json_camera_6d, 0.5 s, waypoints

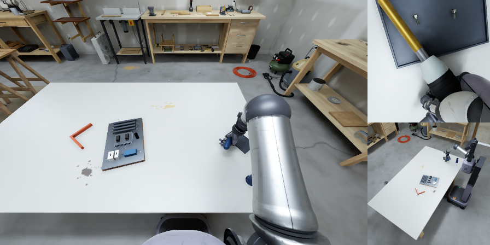R 215 98 722, -73 20 65, 47 84 27, 0, tips 14 55 98, 18 60 105, 4 32 102, -11 49 102. Base. Head 0 50. Camera 1407, 0 -65 -76
{"arm": {"position": [0.215, 0.098, 0.722], "rotation": [0.489, -0.508, 0.708, 0.473, 0.837, 0.274], "gripper": 0.000, "thumb": [0.014, 0.055, 0.098], "index": [0.018, 0.060, 0.105], "middle": [0.004, 0.032, 0.102], "ring": [-0.011, 0.049, 0.102]}, "base": [0.000, 0.000, 0.000], "head": [-0.001, 0.866]}

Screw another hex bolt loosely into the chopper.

{"arm": {"position": [0.213, 0.094, 0.721], "rotation": [0.507, -0.522, 0.686, 0.385, 0.849, 0.361], "gripper": 0.000, "thumb": [0.017, 0.067, 0.091], "index": [0.017, 0.054, 0.104], "middle": [0.005, 0.028, 0.099], "ring": [-0.011, 0.049, 0.102]}, "base": [0.000, 0.000, 0.000], "head": [0.000, 0.866]}
